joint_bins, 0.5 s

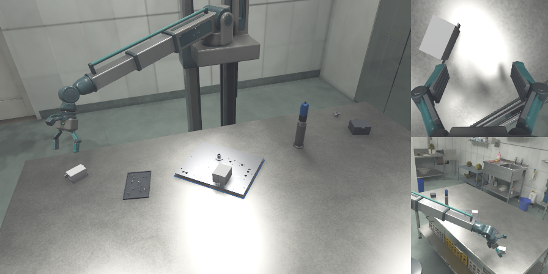R joints 62 81 195 188 18 -56 -38, 541 -791 86, 43 -25 -87, -51 -86 0, 85. Torso joints 690. Base. Camera 1682 -464 831, -80 19 -57, 25 97 -4

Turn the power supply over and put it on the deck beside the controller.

116 132 136 136 92 107 214 227 128 128 128 128
